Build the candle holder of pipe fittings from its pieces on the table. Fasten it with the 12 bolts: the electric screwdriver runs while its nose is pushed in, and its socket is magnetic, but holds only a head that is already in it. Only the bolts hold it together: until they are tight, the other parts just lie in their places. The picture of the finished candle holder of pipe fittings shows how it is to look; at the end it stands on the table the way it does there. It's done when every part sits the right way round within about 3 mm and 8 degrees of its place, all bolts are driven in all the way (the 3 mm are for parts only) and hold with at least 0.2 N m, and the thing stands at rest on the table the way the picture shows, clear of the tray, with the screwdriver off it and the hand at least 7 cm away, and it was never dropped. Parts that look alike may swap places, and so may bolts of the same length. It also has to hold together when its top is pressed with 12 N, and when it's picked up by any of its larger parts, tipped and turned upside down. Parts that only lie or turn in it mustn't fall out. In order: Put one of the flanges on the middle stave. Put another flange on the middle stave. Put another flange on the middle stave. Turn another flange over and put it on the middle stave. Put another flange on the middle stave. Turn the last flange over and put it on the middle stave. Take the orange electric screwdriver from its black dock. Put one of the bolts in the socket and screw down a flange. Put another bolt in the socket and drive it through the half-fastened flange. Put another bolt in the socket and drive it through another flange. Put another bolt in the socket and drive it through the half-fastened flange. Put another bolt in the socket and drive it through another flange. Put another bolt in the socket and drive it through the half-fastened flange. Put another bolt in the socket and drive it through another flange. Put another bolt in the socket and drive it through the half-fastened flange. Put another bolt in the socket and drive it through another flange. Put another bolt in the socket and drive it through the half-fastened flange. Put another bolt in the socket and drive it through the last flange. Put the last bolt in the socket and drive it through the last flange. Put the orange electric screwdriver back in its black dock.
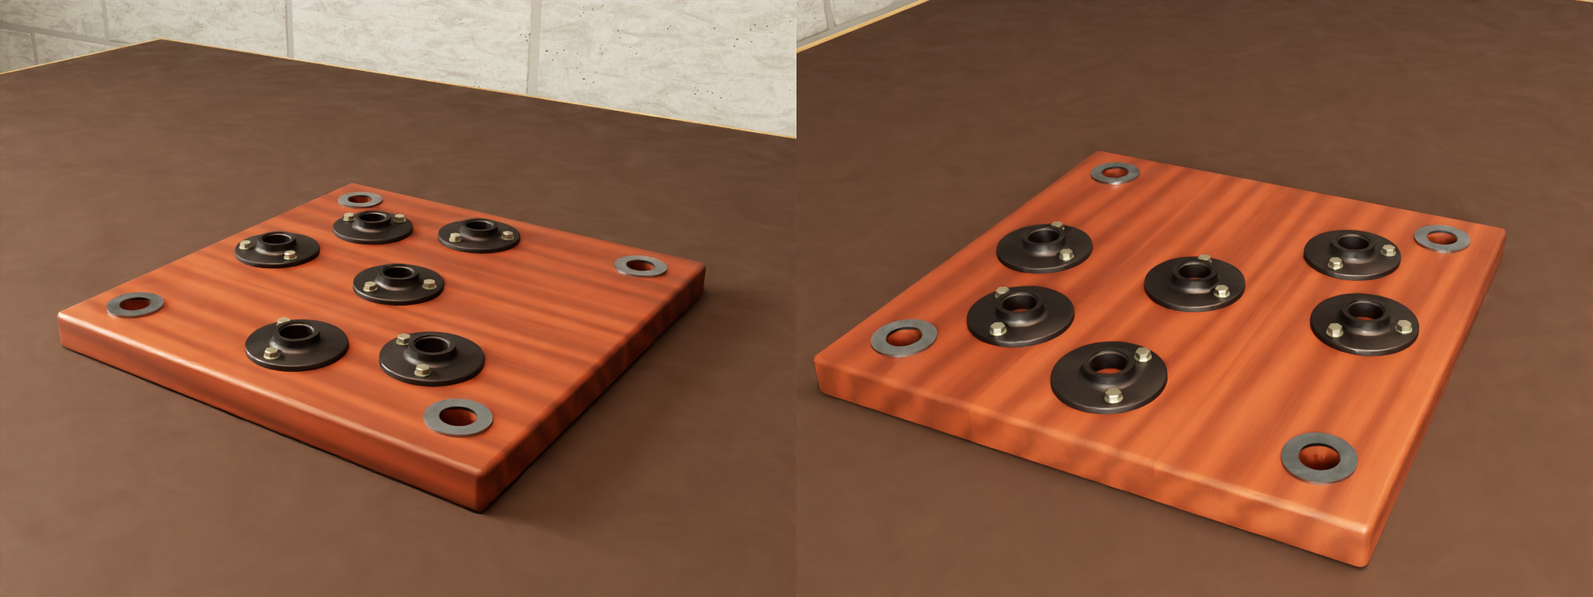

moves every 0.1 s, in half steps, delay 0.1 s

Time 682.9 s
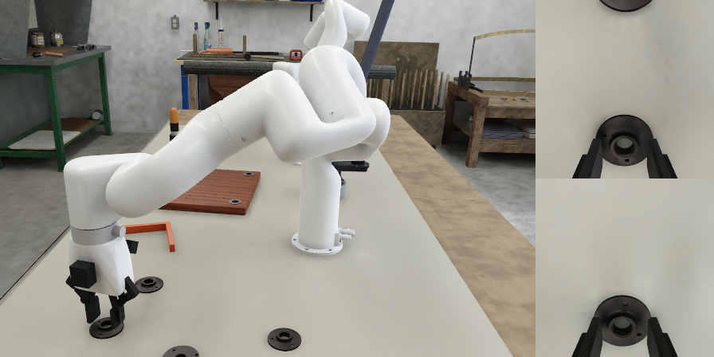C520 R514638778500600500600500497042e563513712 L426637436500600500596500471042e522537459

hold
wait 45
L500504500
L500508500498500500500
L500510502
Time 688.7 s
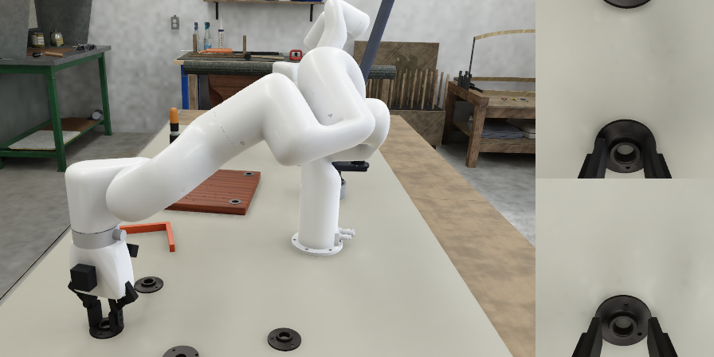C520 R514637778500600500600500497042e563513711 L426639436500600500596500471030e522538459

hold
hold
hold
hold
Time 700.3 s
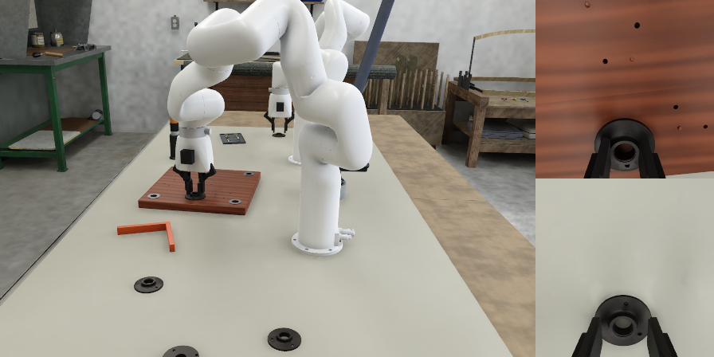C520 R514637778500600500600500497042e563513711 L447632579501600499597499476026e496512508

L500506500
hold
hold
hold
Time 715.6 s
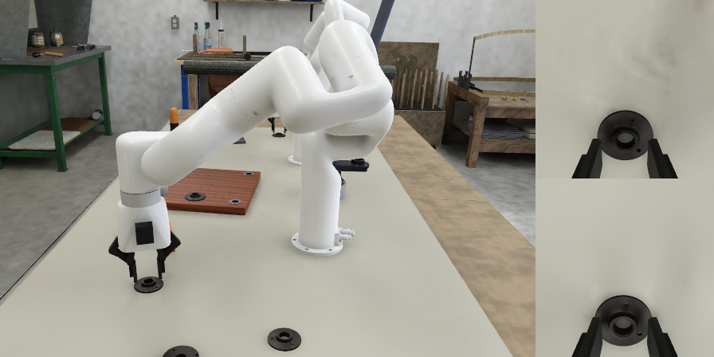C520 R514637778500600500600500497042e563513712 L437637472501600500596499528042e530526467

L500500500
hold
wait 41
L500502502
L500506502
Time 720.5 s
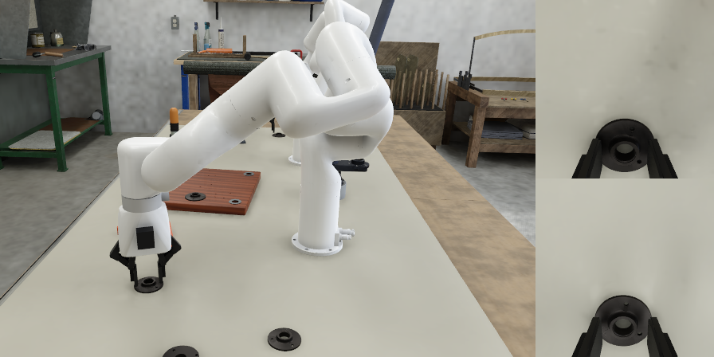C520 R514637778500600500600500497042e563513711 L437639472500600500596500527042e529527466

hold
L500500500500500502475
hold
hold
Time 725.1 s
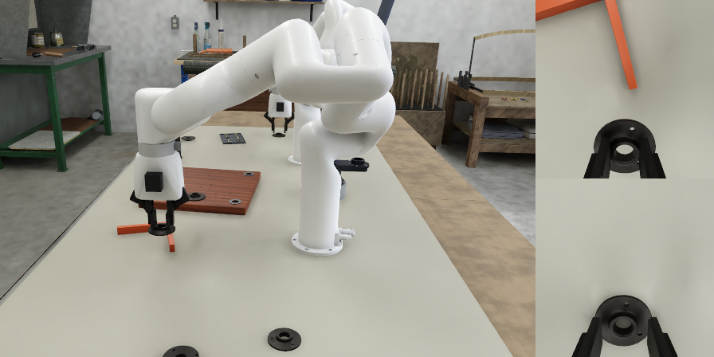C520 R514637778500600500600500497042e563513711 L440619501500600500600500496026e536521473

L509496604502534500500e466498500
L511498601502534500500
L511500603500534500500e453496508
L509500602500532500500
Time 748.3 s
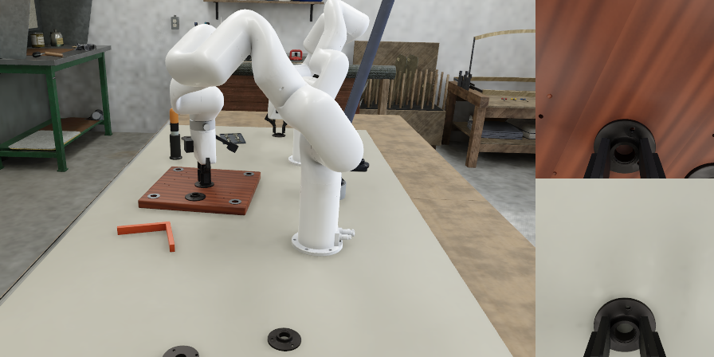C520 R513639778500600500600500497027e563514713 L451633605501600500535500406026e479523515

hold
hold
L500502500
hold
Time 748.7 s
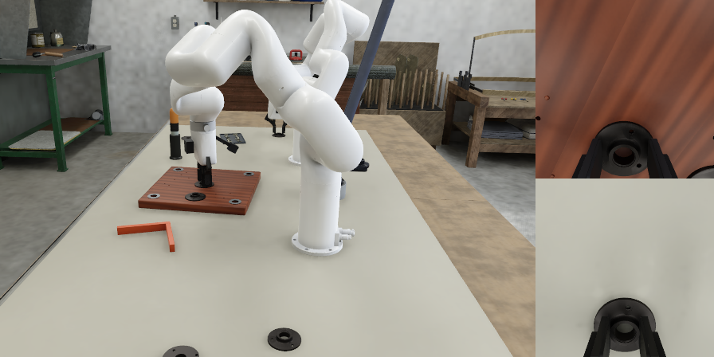C520 R513639778500600500600500497027e563514713 L451634605501600500535500406042e479523516

R500496500 L500496500
R500484500 L500484500
R498466500 L500468498
R498440496500502500500 L497446492500496500500
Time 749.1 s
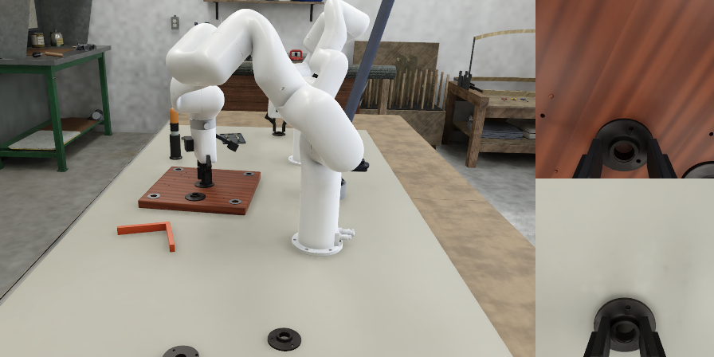C520 R513637778500600500600500497027e563513712 L451631605501600501535500406042e480523515

R488428485500504500500 L493436475500492500500
R468434466498510500500 L487442445500484500500
R449448444498518500500 L480462418500476500534
R439470431498522498500 L476486404500472498500
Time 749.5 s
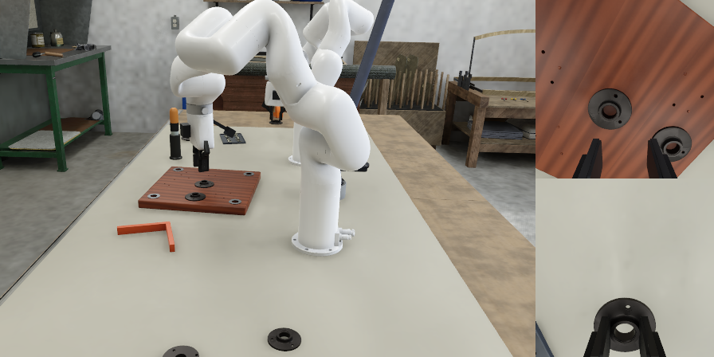C520 R508623773499600501600501491027e565511701 L449619596500600501544501410042e488517508

R434488426498522498500 L473500399500470498500
R426496423500522500500 L471504395498468498500
R429496428500524502500 L476504404500470498500
R426496423500524500500 L475504400500470498500
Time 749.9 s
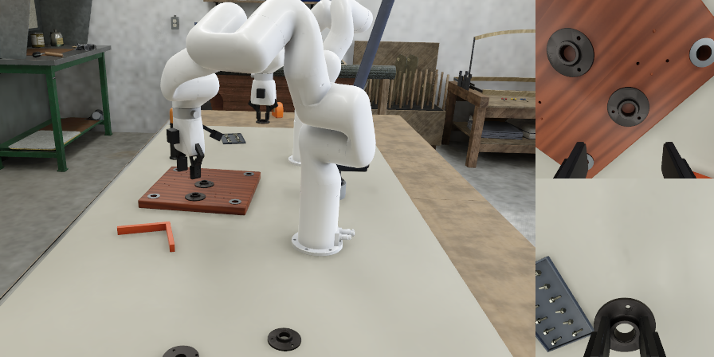C520 R493620757500600500596500474027e565510696 L443618575500600501563501422071e499514496

R430498424500522500500 L476502402500472498500
R432498422498522502500 L476500402498472498500
R433498416498524502500 L473504399498470498500
R437498413500524500500 L475502400500470500500e536506469
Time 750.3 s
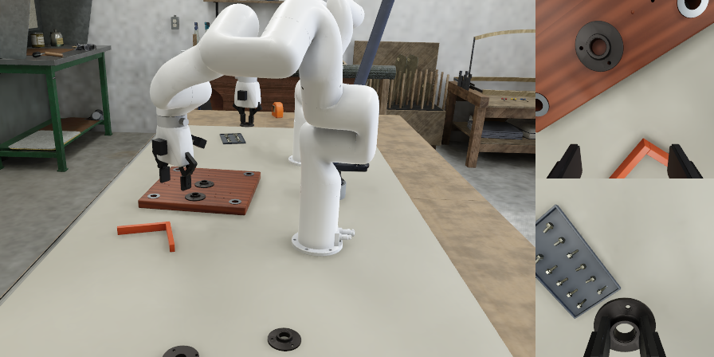C520 R477619739499600500590501456027e561508696 L437619553500600501579500438076e508515487

R440500411500524500500 L479502398500468500500
R447500412500524502500 L484502401498468500500
R452498409498524500500 L488502403498470500500
R458498406498524500500 L494502400498470500500e536506481
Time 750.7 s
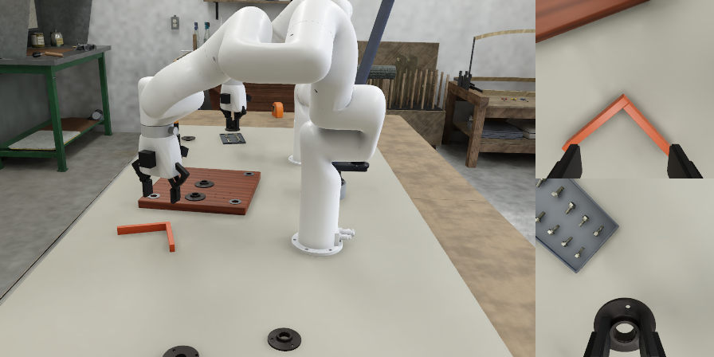C520 R464619719499600501580501440027e554506696 L433619530500600501591501459076e516516482

R462496404500526502500 L497502398500468500500
R472498405500526502500 L501504399500468500500
R476496402498526500500 L505504399500468500500
R481496400498524500500 L509504398500468498500
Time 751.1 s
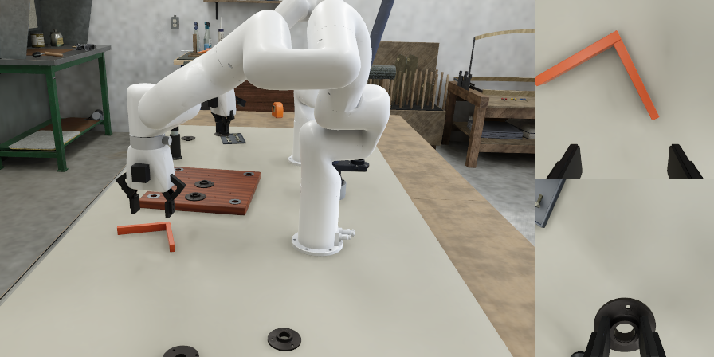C520 R457619698499600500567501425027e549504695 L432620508500600501598501482076e525517478

R485496399500524500500 L514502404500468498500
R489498397500524500500 L520502401498468500500
R493498398498524500500 L522502401498468500500
R502498401498524500500 L524502400500468500500
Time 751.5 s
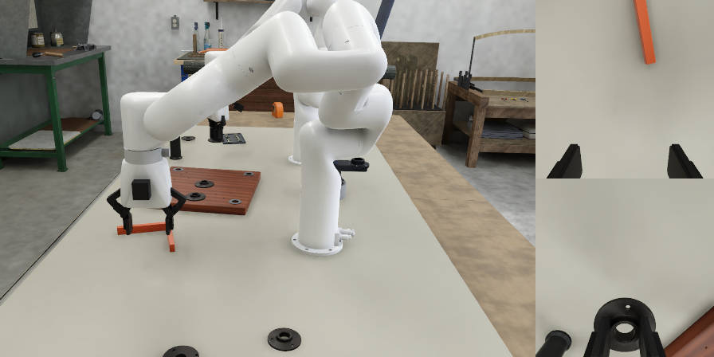C520 R454618675499600500551501414027e544503692 L436620486500600501600500507076e532517478

R504498401500524502500 L528502402500468500500e528506497
R503498395500524502500 L534502401500468500500
R503498399498524500500 L537502407500470498500
R503498395498522500500 L538504404498468498500
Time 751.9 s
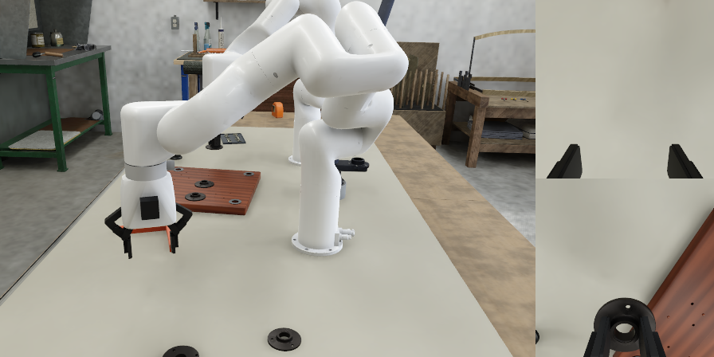C520 R454618652499600500534501406027e539503688 L442621464500600501595500531076e539518477

R502506405500520500500 L539504408498468500500
R503520427500518500500 L541502410500470500500
R502534451498512500500 L539502410500470500500
R501546474498506500500 L537502411500470500500
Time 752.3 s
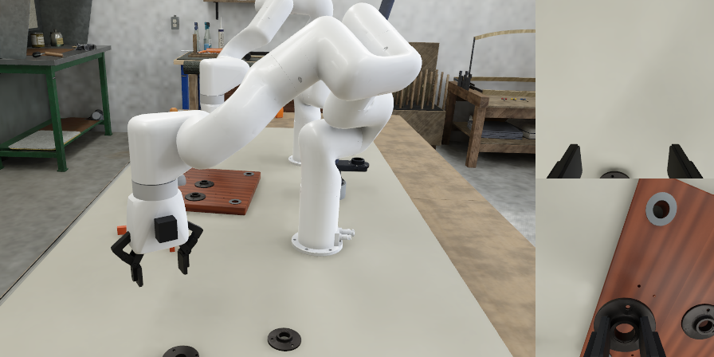C520 R455621634499600501520501402027e531503682 L451621443500600501585500553076e542518477

R500548486498504500500 L539504406500468500500
R500540498 L537506413498470500500
R500528502 L534516421498474498500
L526530436500480500500
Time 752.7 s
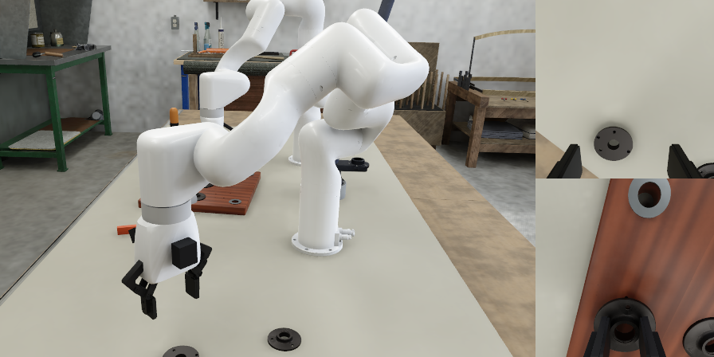C520 R455631631499600500518500402027e523504678 L460623423500600500570500571076e544521475

L517544460500486500500
R500500500 L509552477498492500500
L501550490
R500500500 L500542498
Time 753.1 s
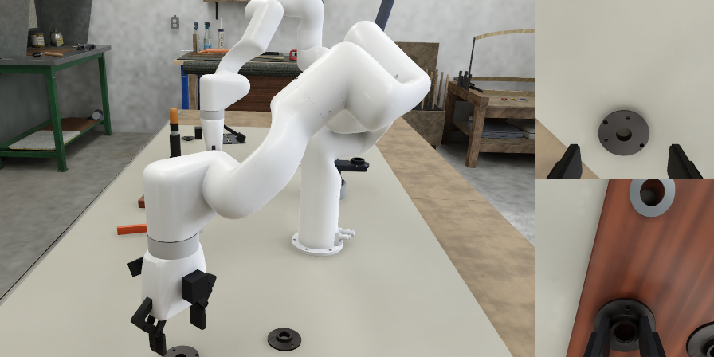C520 R455631631499600500518500402027e522505677 L463633415500600501563499577076e543526469

L498526500
L498512502500500500500
hold
hold
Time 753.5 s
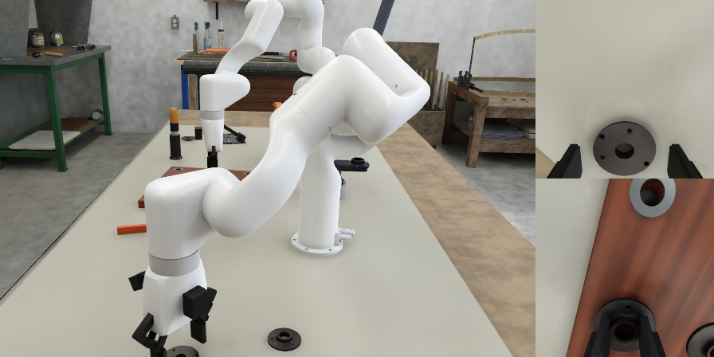C520 R455631631499600500518500402027e522505677 L463638415500600500563499578076e543529466

hold
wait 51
R500504500502500500500
R498508500
R498508500
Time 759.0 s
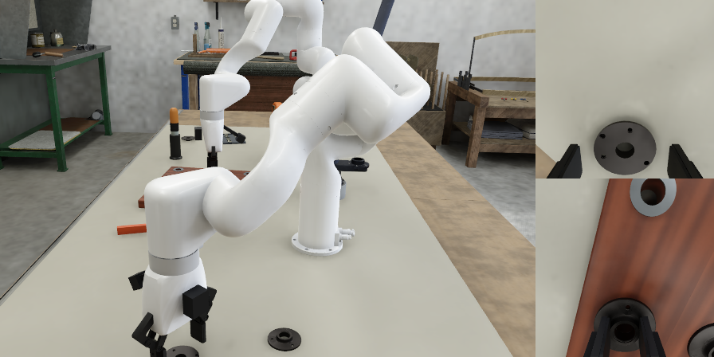C520 R455632631499600500518501402027e521505677 L463638415500600500563500577076e543529466

R498506500500500500500
R500506500
R500506500
R500504500
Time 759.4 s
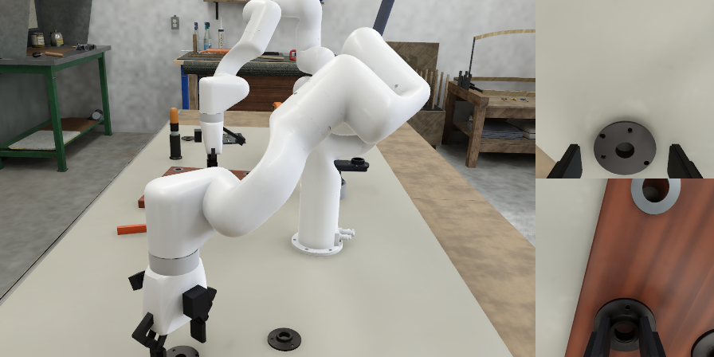C520 R455633631499600501518501402027e520505676 L463638415500600500563500577076e543529466

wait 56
L500506500
L500512498498500500500
L500514500
L500512500
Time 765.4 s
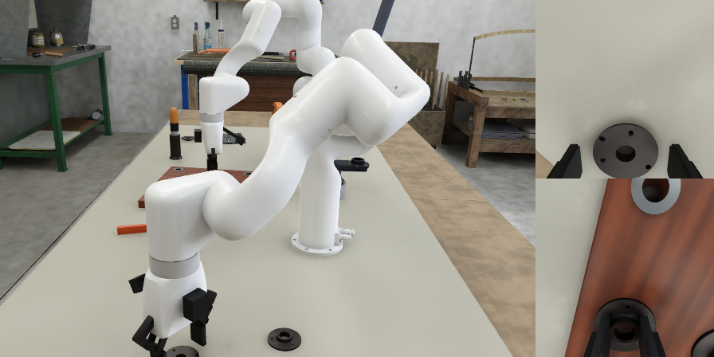C520 R455633631499600501518501402027e520505676 L463639414500600500563500578076e542529465

L500508500
hold
hold
L500500500500500500474
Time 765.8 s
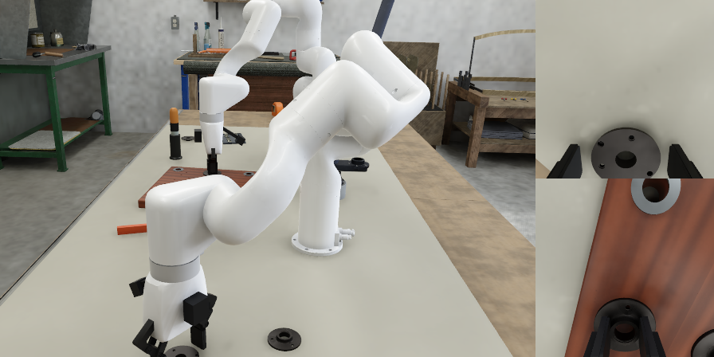C520 R455633631499600501518501402027e520505676 L463641414500600500563500577076e542530465

hold
hold
hold
hold
hold
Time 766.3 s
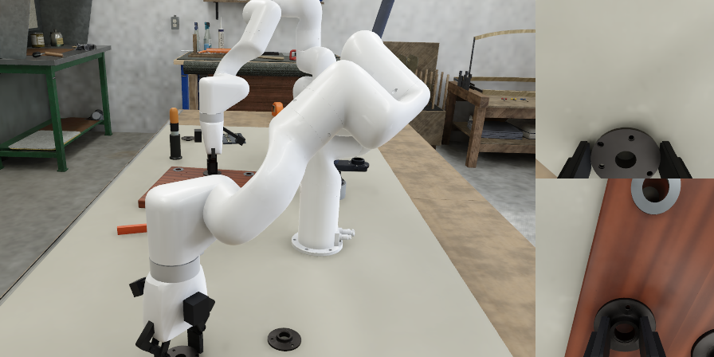C520 R455633631499600501518501402027e520505676 L463641414500600500563500577060e542530465

hold
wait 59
R500504500500500500515
hold
hold
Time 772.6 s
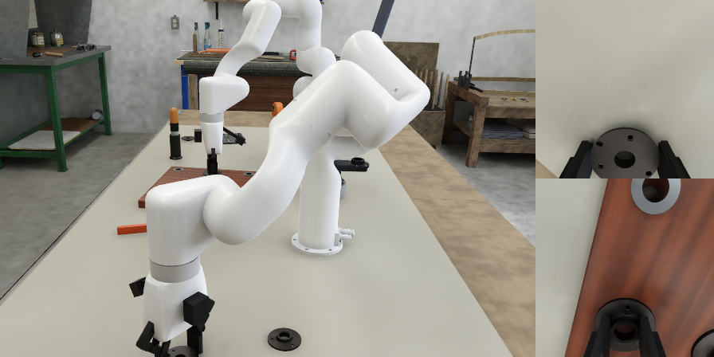C520 R455633631499600501518501402027e520505676 L463641414500600500563500577059e542530465

hold
hold
hold
hold
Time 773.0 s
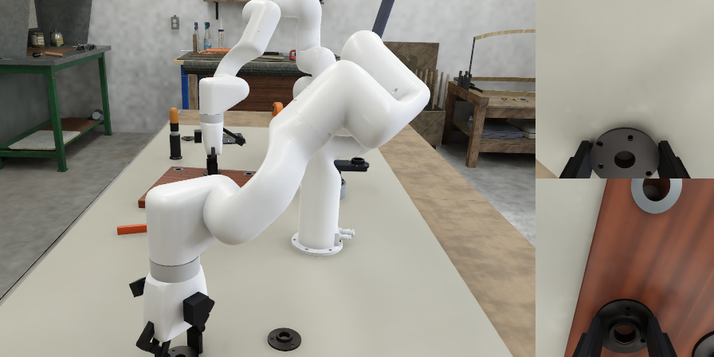C520 R454634631499600501518501402042e519505676 L463641414500600500563500577059e542530465

R502492500 L500492500
R502478500 L500480500
R498454498498500500500 L500454496
R492434497496498502500 L500434498
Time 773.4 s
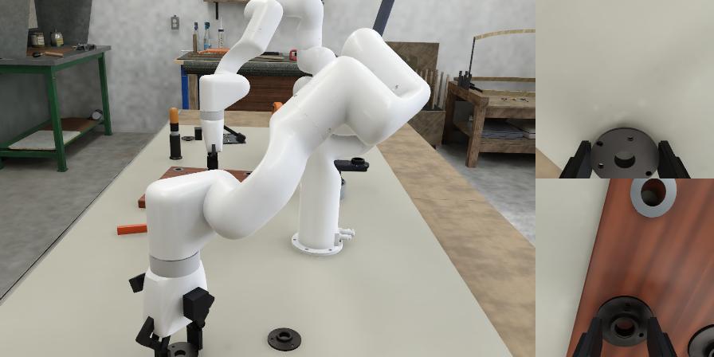C520 R455630631499600500518500402042e521505677 L463638415500600500563500577059e543529466

R474428487489494505500 L496418515504498498500
R459430477479490509505 L493416541509494493500
R448440472473488511500 L488424564513492490500
R446452468471486514500 L486440578519490488500
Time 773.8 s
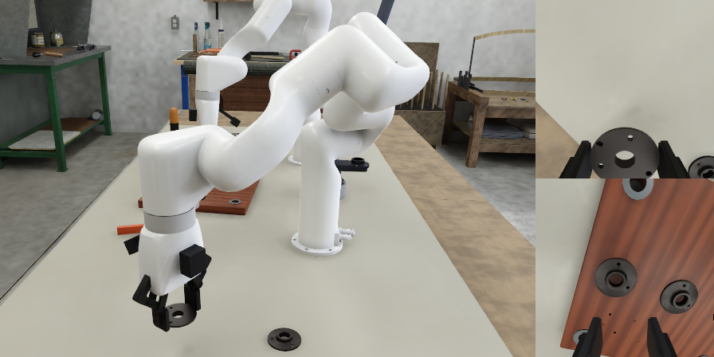C520 R448615627494599488524490403042e529503682 L462620420503600503561496579059e544522473

R446466470471488514500 L485454589520488485500e477476525
R444468469469488514497 L486458595520486485500
R446468470469486514500 L484458601522488485500
R450468470470486516500 L490460598522488485500
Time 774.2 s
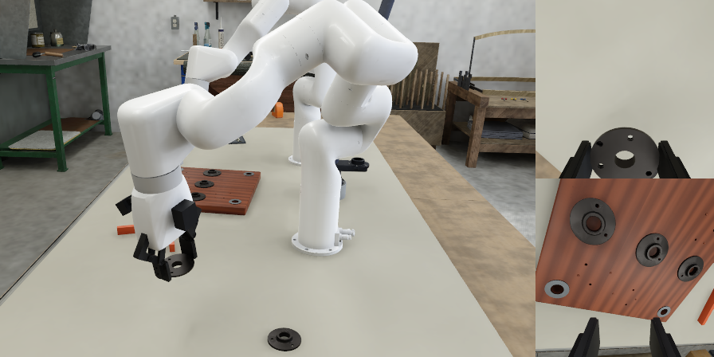C520 R436607621486593466535472410047e528503682 L459609440511598517552479583059e540516480

R452470474470488516500 L488456598522486485500
R461472479469488514500 L486458596522486485500
R466468482469486514500 L486460595522486485500
R472468487469486514500 L488462594520488485500
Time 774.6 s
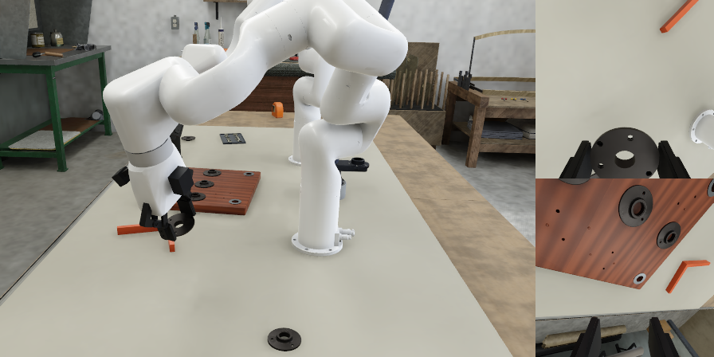C520 R426600615481581444548458423044e524504680 L456600461519592534540461583059e537513483

R481468490469486514500 L488464594520486485500
R483468494470488516500 L486468598522486485500
R492470497469488514500 L486470598523486487500
R498468500469486514500 L483470603522486485500
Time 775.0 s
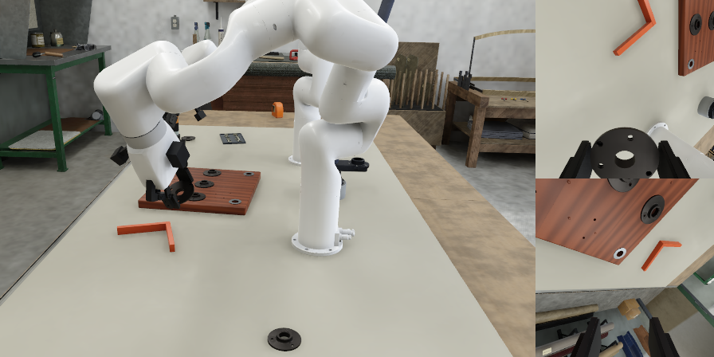C520 R422593613480564426560448439044e523504681 L454593482524584549527446579059e535512486

R503466510469486514500 L480472599522486485500
R511468511469486514500 L480474597522486485500
R516468516469486514500 L482476597523486487500
R522466517468486514500 L483476603522486485500
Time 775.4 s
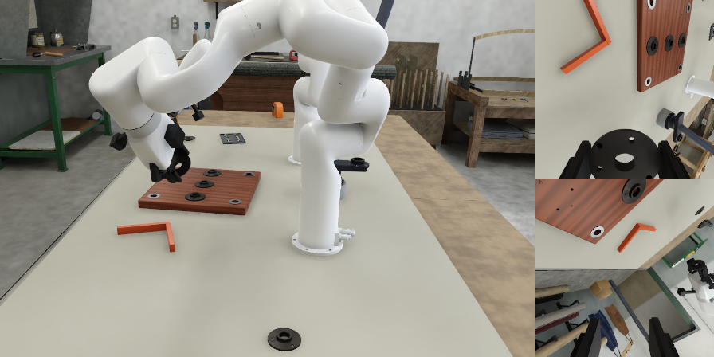C520 R423586615482543412571444458044e523504683 L449587504527572564513432572059e532511486

R525466519468486514500 L482476601522484485500
R527470519469484514500 L480476601522484485500
R526470517469484512500 L482478599523484487500
R528470511469484512500 L484480599523486487500
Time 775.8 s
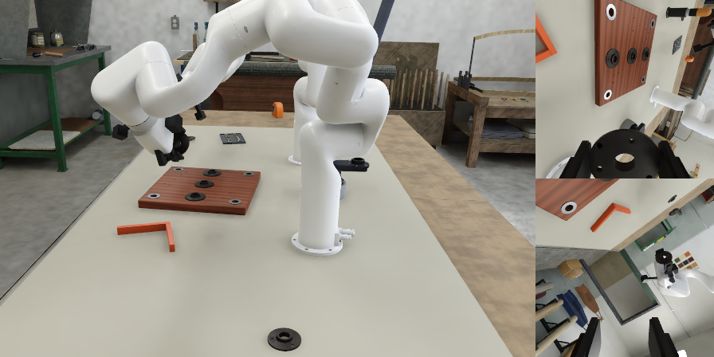C520 R429579619488520403581446479044e522504685 L446581526527558577497420560059e529511487

R521472493473488511500 L482484599522484485500
R517478474479490509500 L482488599522484485500
R514488466487492506500 L483490603523484487500
R505498473 L482488599521484487500
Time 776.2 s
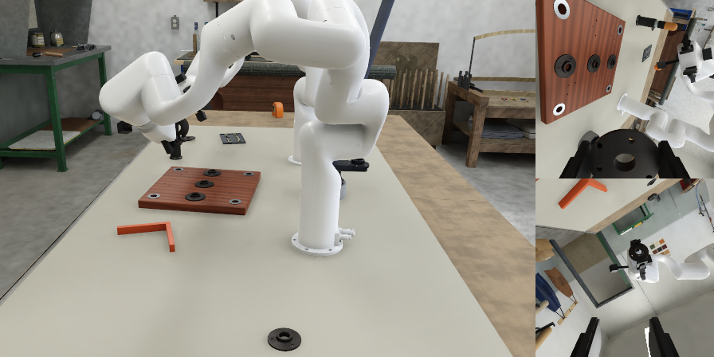C520 R433573616495502400587450495044e519505684 L442578549524541588482413546059e526511487

R500500482 L482488599520484485500
L482488601522484485500
L482492599522482485500
L480492601522482485500
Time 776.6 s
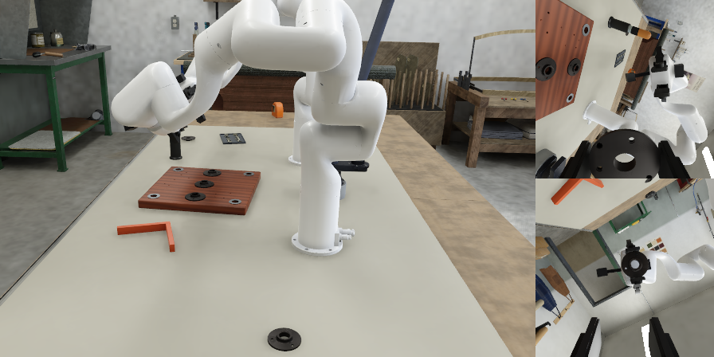C520 R433573613496501400587451496044e517505683 L439575571518524595468410529059e520512487

L480492599522484485500
L480494595521482487500
L485496591519484488500
L487498574515486488500
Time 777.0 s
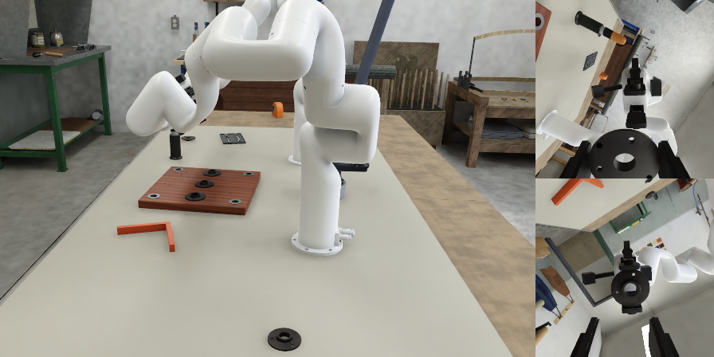C520 R433573613496501400587451496044e518505683 L435573593510507599456411510059e509515485

L488498552511490491500e465512506
L494498535507494495500
L494500515
hold
